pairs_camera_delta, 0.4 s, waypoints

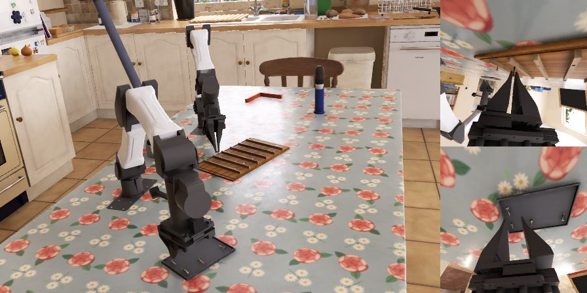R -95 235 1001, 10 93 34, 73 -31 61, 30. L -11 10 1528, 16 91 -38, 98 -12 13, 6. Camera 1389, -7 -92 -38

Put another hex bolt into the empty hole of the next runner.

R: position x=+0 y=+2 z=+1 rotation rx=+0.1 ry=+0.0 rz=+0.0 | L: rotation rx=+0.0 ry=-0.1 rz=-0.1 grip=-2
